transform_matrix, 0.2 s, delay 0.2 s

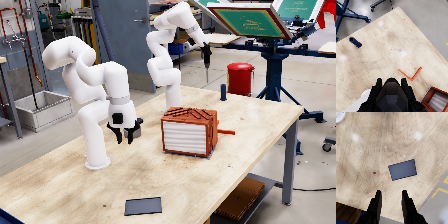R 399 -450 290, 0 0 -100, 91 41 0, 34. L 284 372 433, 29 41 -87, 82 -57 0, 32. Camera 1299 -1315 907, -57 73 -39, 80 59 -7
right matrix: -0.405 0.914 -0.003 0.399 0.914 0.405 0.000 -0.450 0.001 -0.002 -1.000 0.290; gripper: 0.034
left matrix: 0.495 0.820 0.287 0.284 0.710 -0.573 0.411 0.372 0.501 0.000 -0.865 0.433; gripper: 0.032

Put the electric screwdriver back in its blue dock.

left matrix: 0.279 0.947 0.162 0.275 0.818 -0.322 0.477 0.471 0.503 -0.001 -0.864 0.415; gripper: 0.000
